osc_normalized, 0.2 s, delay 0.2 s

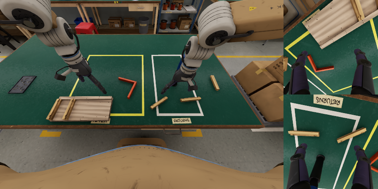R 387 -183 96, 0 0 -100, -13 99 0, 126, tips 0 -75 146, 0 74 147. L 388 240 141, 0 0 -100, 50 87 0, 126, tips 0 74 146, 0 -74 147. Base. Head 0 57. Camera 101 -1 505, 54 0 -84, 0 -100 0

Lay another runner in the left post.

[0.000, 0.003, 0.001, 0.000, 0.000, 0.000, -1.00, 0.000, 0.000, 0.000, 0.000, 0.000, 0.000, 0.000, 0.003, -0.001, 0.000, 0.000, 0.000, -1.00, 0.000, 0.000, 0.000, 0.000, 0.000, 0.000, 0.000, -0.189, 0.000, 0.000, 0.000]
